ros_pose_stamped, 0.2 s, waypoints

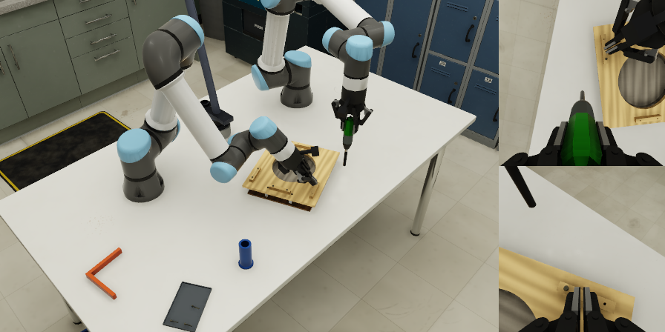R 534 -36 99, 42 43 -80, 68 -73 -3, 3. L 578 89 283, 1 -1 -100, -97 -25 -1, 30. Camera 1286 -1002 1202, -56 51 -65, 69 72 -3
right_pose: {position: {x: 0.5342, y: -0.0362, z: 0.0994}, orientation: {x: -0.885, y: -0.342, z: -0.288, w: 0.130}}
right_gripper: {position: 0.0030}
left_pose: {position: {x: 0.5777, y: 0.0888, z: 0.2834}, orientation: {x: 0.792, y: -0.611, z: 0.009, w: 0.002}}
left_gripper: {position: 0.0300}

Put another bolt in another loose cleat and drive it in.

right_pose: {position: {x: 0.5411, y: -0.0465, z: 0.0981}, orientation: {x: -0.846, y: -0.407, z: -0.303, w: 0.164}}
right_gripper: {position: 0.0071}
left_pose: {position: {x: 0.5777, y: 0.0889, z: 0.2843}, orientation: {x: 0.792, y: -0.611, z: 0.009, w: 0.003}}
left_gripper: {position: 0.0184}
